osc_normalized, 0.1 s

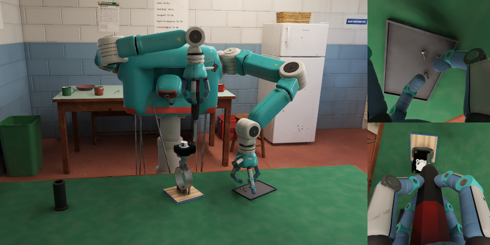R 410 70 358, 1 2 -100, 97 -25 0, 21, tips 0 -17 123, 18 0 122, 0 18 123, -16 0 123. L 408 267 37, -2 2 -100, 6 -100 -2, 19, tips 0 16 111, 96 0 109, 0 -16 111, -96 0 108. Base. Camera 1522 -62 587, -96 8 -27, 8 100 1

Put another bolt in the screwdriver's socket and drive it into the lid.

[0.000, 0.000, 0.000, 0.000, 0.000, 0.000, 0.90, 0.000, 0.000, 0.000, 0.000, 0.000, 0.000, 0.000, 0.000, 0.000, 0.000, 0.000, 0.000, -0.001, 0.001, -0.045, 0.000, 0.001, -0.005, 0.70, 0.000, 0.000, 0.000, 0.000, 0.000, 0.000, 0.000, 0.000, 0.000, 0.000, 0.000, 0.000, 0.000, 0.000, 0.000]
